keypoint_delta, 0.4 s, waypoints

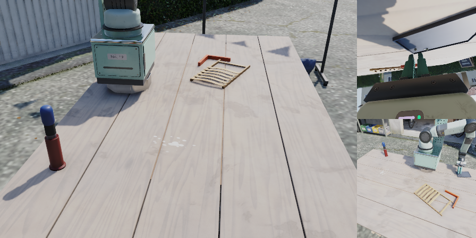R -166 599 1833, 73 68 1, -1 0 100, 11. Camera 634, 0 48 88, 100 0 0

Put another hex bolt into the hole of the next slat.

R498516502
